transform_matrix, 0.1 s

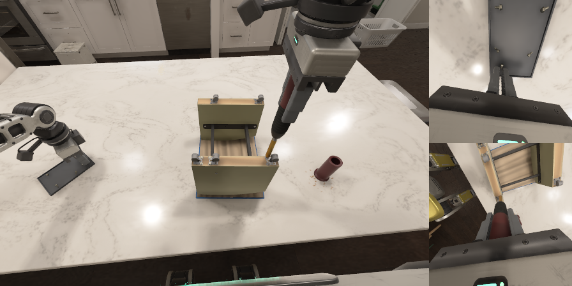R 336 -144 1102, 0 0 -100, 99 -14 0, 30. L 469 415 783, 0 0 -100, 79 62 0, 6. Base. Head -4 53. Camera 114 -5 1308, 60 -4 -80, -7 -100 0
right matrix: 0.143 0.990 0.000 0.336 0.990 -0.143 0.000 -0.144 0.000 0.000 -1.000 1.102; gripper: 0.030
left matrix: -0.618 0.786 0.002 0.469 0.786 0.618 -0.004 0.415 -0.004 -0.001 -1.000 0.783; gripper: 0.006
base: 0.000 0.000 0.000
head: -0.069 0.923

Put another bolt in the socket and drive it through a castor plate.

right matrix: 0.143 0.990 0.000 0.335 0.990 -0.143 0.000 -0.144 0.000 0.000 -1.000 1.100; gripper: 0.020
left matrix: -0.618 0.786 0.003 0.469 0.786 0.618 -0.004 0.415 -0.004 0.000 -1.000 0.778; gripper: 0.008
head: -0.069 0.922
